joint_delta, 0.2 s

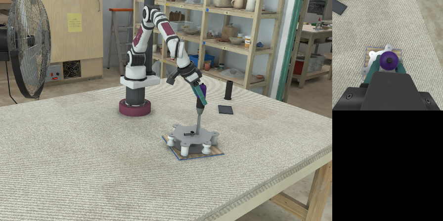R joints 15 34 83 12 76 -122, 480 -2 974, 17 48 -86, 94 -34 0, 34. Camera 1332 -920 1419, -70 60 -37, 63 77 6

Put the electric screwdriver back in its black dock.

R499493493490512505486
